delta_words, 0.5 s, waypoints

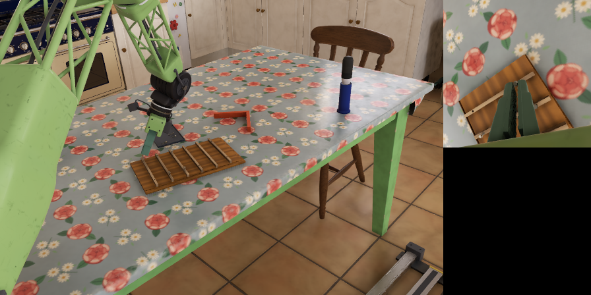R -279 595 1015, -44 87 -21, -11 18 98, 6. Base. Camera 633, -4 50 87, 100 7 0

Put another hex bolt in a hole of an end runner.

R left 1 down 10 near 1 tipaway 0 close 6
